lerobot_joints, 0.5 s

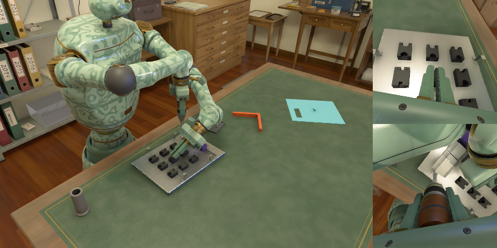R joints 114 16 -99 103 -111 98 21, 454 -17 156, 0 0 -100, 57 -82 0, 38. L joints 81 -7 -87 41 -74 79 -112, 502 -168 49, -41 -71 -57, -87 50 0, 6. Torso joints 231. Base. Camera 930 -903 775, -38 73 -57, 89 45 -1
{"right_j1.pos": 113.5, "right_j2.pos": 16.0, "right_j3.pos": -99.2, "right_j4.pos": 103.0, "right_j5.pos": -111.5, "right_j6.pos": 98.4, "right_j7.pos": 20.7, "right_grip.pos": 34, "left_j1.pos": 81.5, "left_j2.pos": -7.2, "left_j3.pos": -87.3, "left_j4.pos": 41.1, "left_j5.pos": -73.9, "left_j6.pos": 79.2, "left_j7.pos": -111.5, "left_grip.pos": 5, "t1.pos": 230.7, "forward.pos": 0.0, "left.pos": 0.0, "turn_left.pos": 0.0}

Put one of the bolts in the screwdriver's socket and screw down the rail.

{"right_j1.pos": 114.5, "right_j2.pos": 16.1, "right_j3.pos": -98.7, "right_j4.pos": 103.1, "right_j5.pos": -110.8, "right_j6.pos": 99.1, "right_j7.pos": 20.2, "right_grip.pos": 25, "left_j1.pos": 81.3, "left_j2.pos": -7.6, "left_j3.pos": -87.7, "left_j4.pos": 40.4, "left_j5.pos": -74.3, "left_j6.pos": 79.2, "left_j7.pos": -111.5, "left_grip.pos": 7, "t1.pos": 230.5, "forward.pos": 0.0, "left.pos": 0.0, "turn_left.pos": 0.0}
